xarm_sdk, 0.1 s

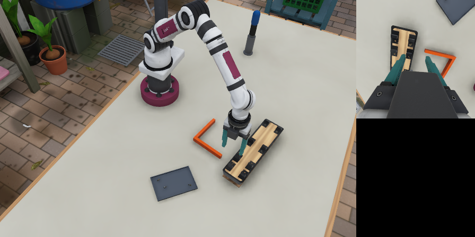R 415 -183 863, 3 -1 -100, -100 6 -3, 55. Camera 539 -804 1764, -31 55 -78, 87 49 1
arm.set_servo_cartesian([415.3, -183.1, 863.5, -178.3, -0.4, -93.4])
arm.set_gripper_position(584)

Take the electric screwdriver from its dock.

arm.set_servo_cartesian([399.2, -139.2, 874.5, -175.8, -0.9, -80.9])
